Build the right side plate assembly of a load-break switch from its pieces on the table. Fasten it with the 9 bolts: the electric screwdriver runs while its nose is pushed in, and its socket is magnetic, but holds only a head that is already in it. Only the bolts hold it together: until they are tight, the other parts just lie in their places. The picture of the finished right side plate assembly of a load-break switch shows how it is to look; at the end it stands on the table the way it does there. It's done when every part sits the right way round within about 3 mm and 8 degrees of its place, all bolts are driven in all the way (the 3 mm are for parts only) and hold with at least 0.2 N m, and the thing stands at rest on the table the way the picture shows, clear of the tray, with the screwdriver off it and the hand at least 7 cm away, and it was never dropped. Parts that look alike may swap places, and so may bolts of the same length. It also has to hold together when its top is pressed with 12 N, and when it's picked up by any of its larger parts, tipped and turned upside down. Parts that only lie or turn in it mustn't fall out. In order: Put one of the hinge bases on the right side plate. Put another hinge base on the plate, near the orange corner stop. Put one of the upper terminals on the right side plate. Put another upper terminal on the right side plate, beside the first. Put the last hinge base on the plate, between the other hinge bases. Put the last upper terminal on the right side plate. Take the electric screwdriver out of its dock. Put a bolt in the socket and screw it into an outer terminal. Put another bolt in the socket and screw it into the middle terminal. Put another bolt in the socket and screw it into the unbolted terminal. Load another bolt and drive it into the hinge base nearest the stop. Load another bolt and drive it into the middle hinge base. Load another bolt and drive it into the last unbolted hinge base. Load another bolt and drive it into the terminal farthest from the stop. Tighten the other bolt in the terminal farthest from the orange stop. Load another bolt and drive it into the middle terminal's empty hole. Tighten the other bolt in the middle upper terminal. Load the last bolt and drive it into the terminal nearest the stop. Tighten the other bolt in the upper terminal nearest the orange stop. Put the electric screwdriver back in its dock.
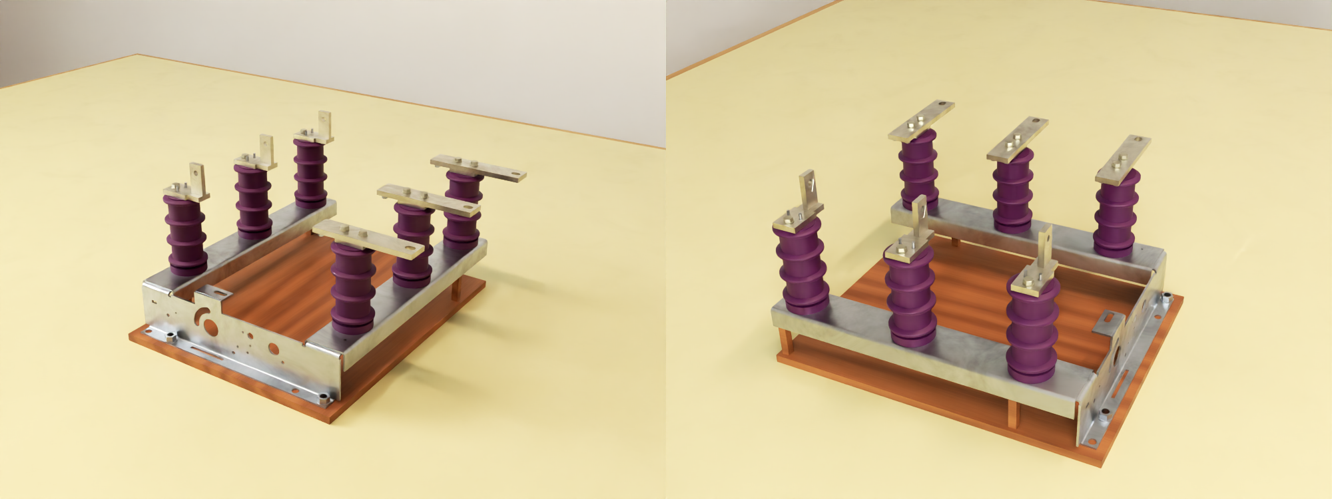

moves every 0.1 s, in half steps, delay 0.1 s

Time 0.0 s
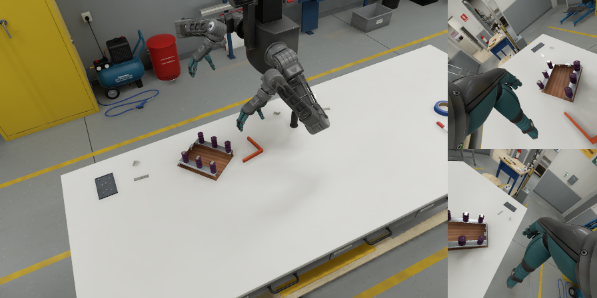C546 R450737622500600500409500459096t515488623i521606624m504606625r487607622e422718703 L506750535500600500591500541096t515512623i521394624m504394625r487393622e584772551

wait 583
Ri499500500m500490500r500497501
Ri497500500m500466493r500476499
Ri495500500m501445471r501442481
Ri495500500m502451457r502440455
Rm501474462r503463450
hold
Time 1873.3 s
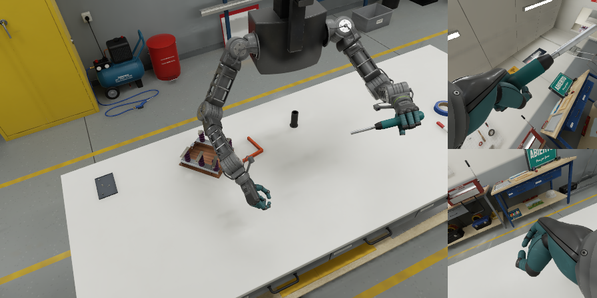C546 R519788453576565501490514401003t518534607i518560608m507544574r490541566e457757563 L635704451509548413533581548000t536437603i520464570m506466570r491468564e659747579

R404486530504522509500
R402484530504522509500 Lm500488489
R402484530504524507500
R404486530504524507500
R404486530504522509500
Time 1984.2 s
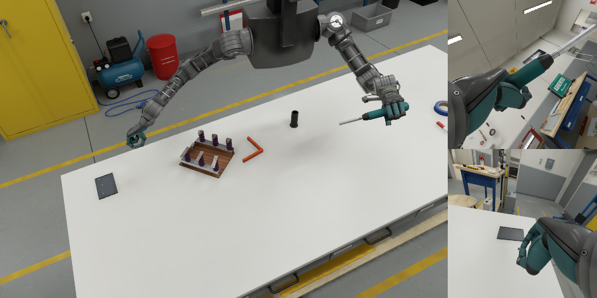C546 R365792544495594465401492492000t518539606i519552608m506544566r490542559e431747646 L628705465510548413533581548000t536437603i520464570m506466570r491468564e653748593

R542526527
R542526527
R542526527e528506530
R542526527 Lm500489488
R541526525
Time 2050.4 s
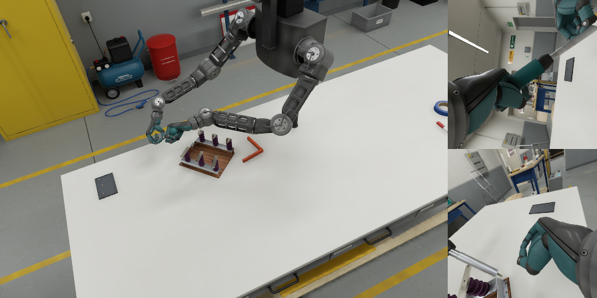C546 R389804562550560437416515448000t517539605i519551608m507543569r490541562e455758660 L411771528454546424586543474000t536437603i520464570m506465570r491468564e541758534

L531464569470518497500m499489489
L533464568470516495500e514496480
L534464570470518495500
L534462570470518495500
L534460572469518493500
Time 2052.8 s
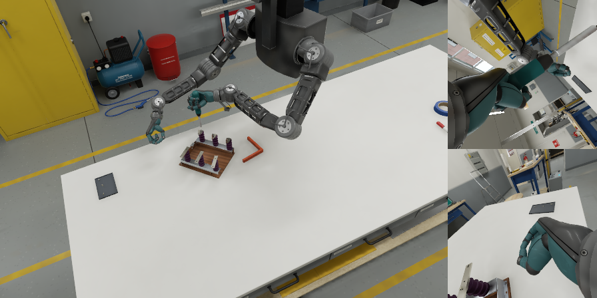C546 R389804562550560437416515448000t517539605i519551608m507543569r490541562e455758660 L432755573428504431569498428000t536437603i520464570m505465569r491468564e547755526

hold
hold
hold
hold
hold
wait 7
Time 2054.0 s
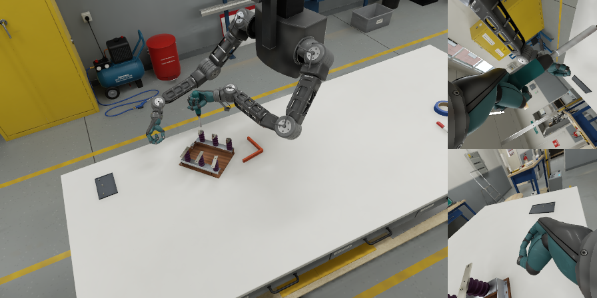C546 R389804562550560437416515448000t517539605i519551608m507543569r490541562e455758660 L432755573428504431569498428000t536437603i520464570m505465569r491468564e547755526

hold
hold
Lm501488489
hold
hold
hold
Li502492487
Lm499488489
Lr500490491
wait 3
Lr499491490
hold
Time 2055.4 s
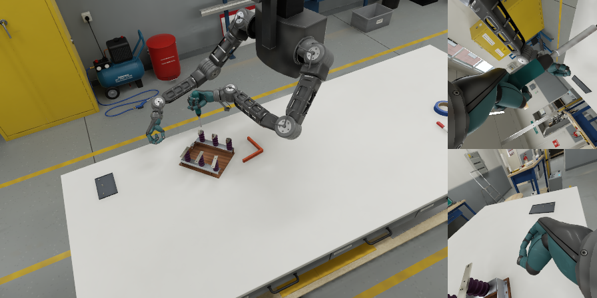C546 R389804562550560437416515448000t517539605i519551608m507543569r490541562e455758660 L432755573428504431569498428000t536437603i520464570m505465570r491468564e547755526

hold
hold
Li501492487
hold
hold
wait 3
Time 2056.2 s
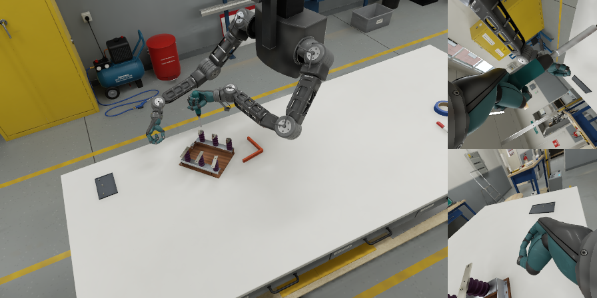C546 R389804562550560437416515448000t517539605i519551608m507543569r490541562e455758660 L432755573428504431569498428000t536437603i520464570m505465570r491468564e547755526

hold
hold
hold
Lr499491490
hold
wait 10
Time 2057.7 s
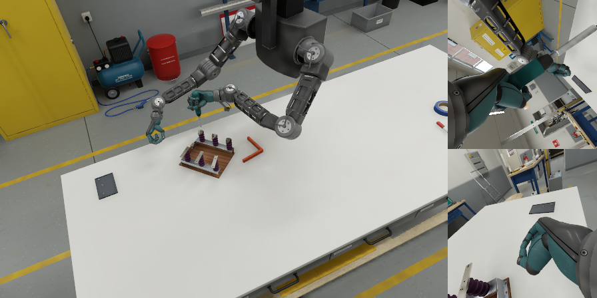C546 R389804562550560437416515448000t517539605i519551608m507543569r490541562e455758660 L432755573428504431569498428000t536437603i520464570m505465570r491468564e547755526

hold
Lr499491489
Lm500489489
Li501491487
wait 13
L500502498r500491490
L499508496
L499510496
L500510498r499491490
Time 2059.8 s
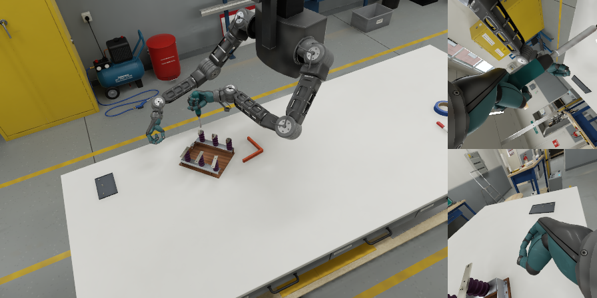C546 R389804562550560437416515448000t517539605i519551608m507543569r490541562e455758660 L432756572428504431569498428000t536437603i520464570m506465569r491468563e547756526

L500510498
L500510498
hold
L500502500
L498500499
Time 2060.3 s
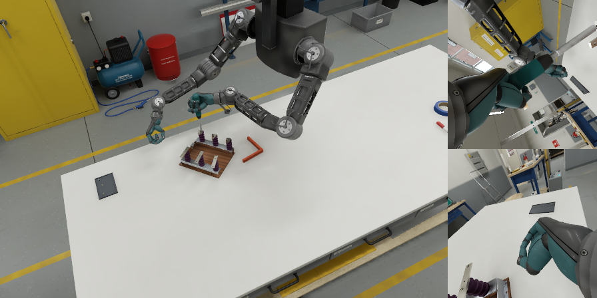C546 R389804562550560437416515448000t517539605i519551608m507543569r490541562e455758660 L432758572428504431569498428000t536437603i520464570m506465569r491468563e548756526

hold
L498500500
L500500502
L502500501
L502500501
L502500500
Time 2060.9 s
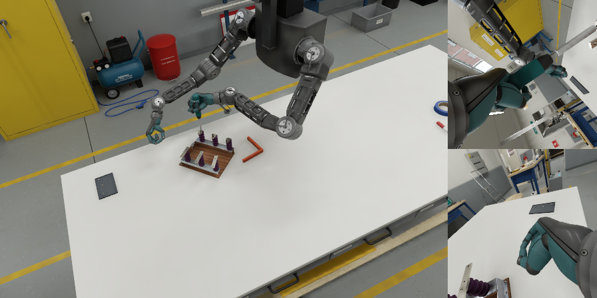C546 R389804562550560437416515448000t517539605i519551608m507543569r490541562e455758660 L432758572428504431569498428000t536437603i520464570m506465569r491468563e548756526

L501500498e499494494
L500500498
L498502499
L497500503
L497498505
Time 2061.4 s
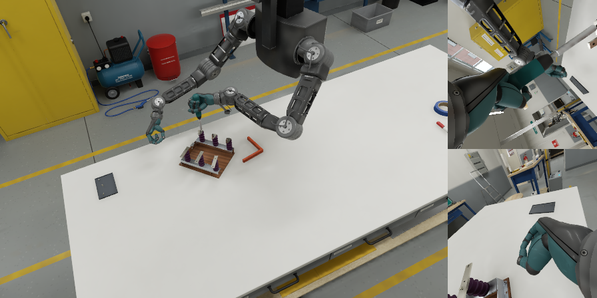C546 R389804562550560437416515448000t517539605i519551608m507543569r490541562e455758660 L432759572428504431569498428000t536437603i520464570m506465569r491468563e548756526

L499498502500500500500
L500498498
L503498495
L503498495
hold
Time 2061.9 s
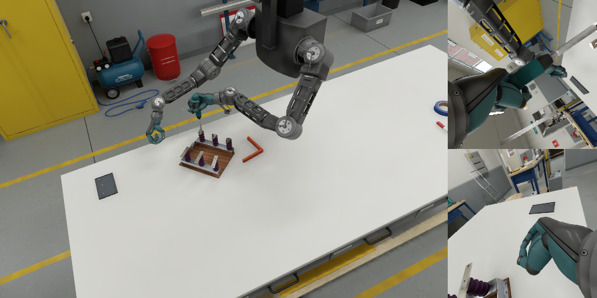C546 R389804562550560437416515448000t517539605i519551608m507543569r490541562e455758660 L432759572428504431569498428000t536437603i520464570m506465569r491468563e548756526

L498500500
L497500505
L497498505m500488490
L496498501
L497500495
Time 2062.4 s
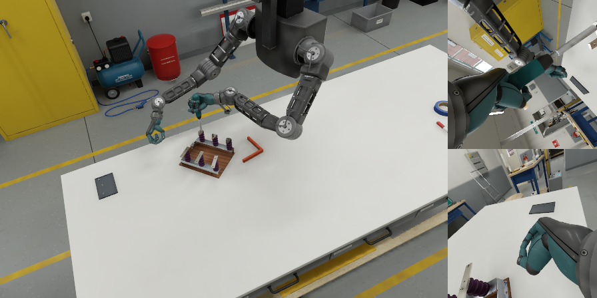C546 R389804562550560437416515448000t517539605i519551608m507543569r490541562e455758660 L432759572428504431569498428000t536437603i520464570m506465569r491468563e548756526

hold
L501498496
L502498500
hold
L500500502m500489489
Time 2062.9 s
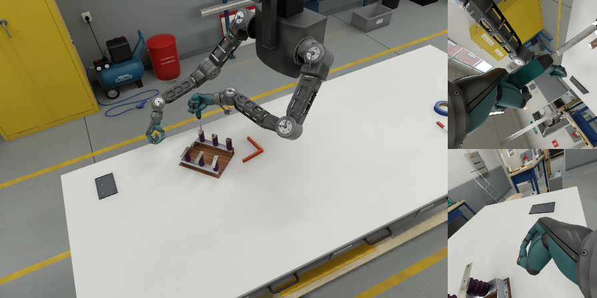C546 R389804562550560437416515448000t517539605i519551608m507543569r490541562e455758660 L432759572428504431569498428000t536437603i520464570m506465570r491468564e548756526

hold
L500500502
hold
hold
hold
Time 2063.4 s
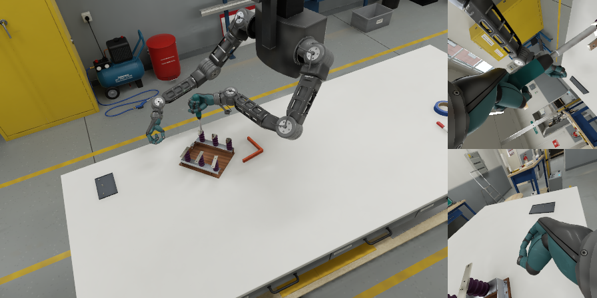C546 R389804562550560437416515448000t517539605i519551608m507543569r490541562e455758660 L432759572428503431569498428000t536437603i520464570m506465570r491468564e548756526

hold
hold
hold
hold
Lm499489489
hold
hold
hold
hold
hold
hold
hold
Lm500489489
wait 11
Lm500489489
hold
hold
hold
hold
Lr499491491
hold
hold
hold
hold
hold
hold
hold
Lr500491490
hold
hold
Lr499491490
hold
hold
hold
hold
Lm501488489
Li502492487
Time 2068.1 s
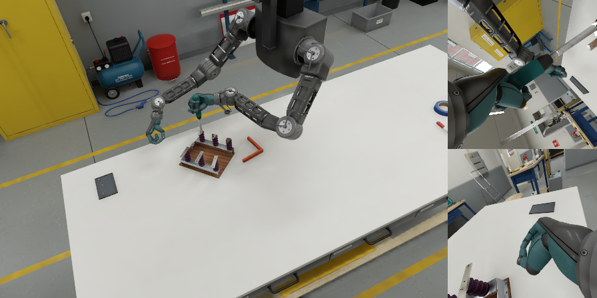C546 R389804562550560437416515448000t517539605i519551608m507543569r490541562e455758660 L432759572428503431569498428000t536437603i520464570m505465569r491468564e548756526

hold
hold
hold
Lm499488489
hold
hold
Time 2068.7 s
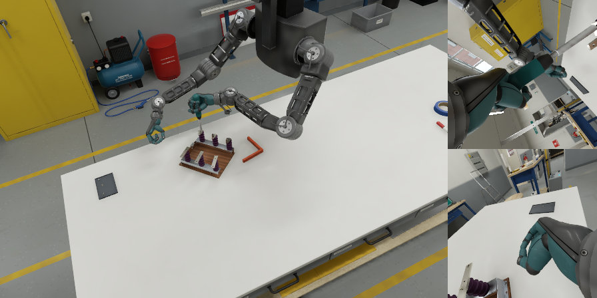C546 R389804562550560437416515448000t517539605i519551608m507543569r490541562e455758660 L432759572428503431569498428000t536437603i520464570m506465569r491468564e548756526

hold
hold
Li501492487
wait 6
L500496500
hold
hold
hold
hold
L500500500
L500502500
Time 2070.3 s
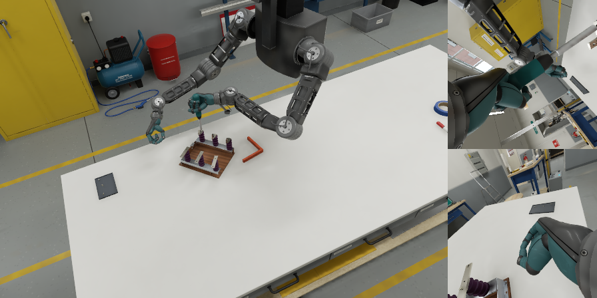C546 R389804562550560437416515448000t517539605i519551608m507543569r490541562e455758660 L432759572428503431569498428000t536437603i520464570m505465569r491468564e548756526

L500504500
hold
L500500500r499491489
L500500500
L500502500
hold
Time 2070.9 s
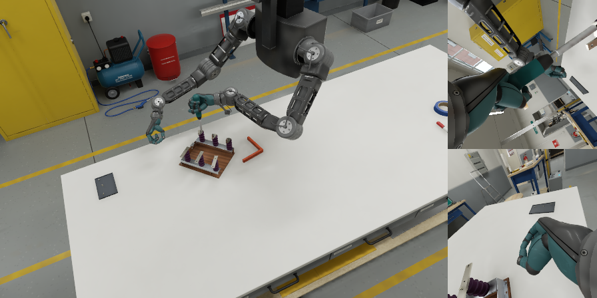C546 R389804562550560437416515448000t517539605i519551608m507543569r490541562e455758660 L432760572428503431569498428000t536437603i520464570m505465569r491468563e548756526

hold
L498500500
L498502500
L500502500i501491488
L500498500
Lr500491490
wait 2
